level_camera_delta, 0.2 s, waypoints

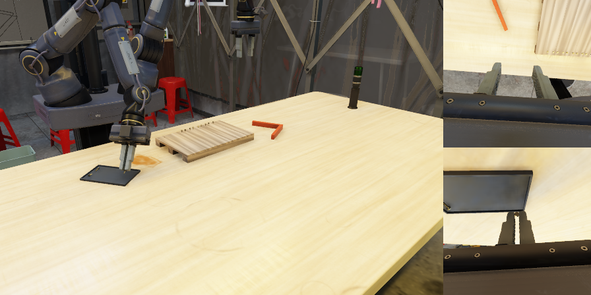R -284 436 869, -9 78 -63, 99 0 -14, 6. L 90 176 1332, 0 100 0, -77 0 -63, 48. Base. Camera 477, 0 40 92, 100 0 0

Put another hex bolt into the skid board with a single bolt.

R520460560539505493494 L500500500500500500500 B500500500
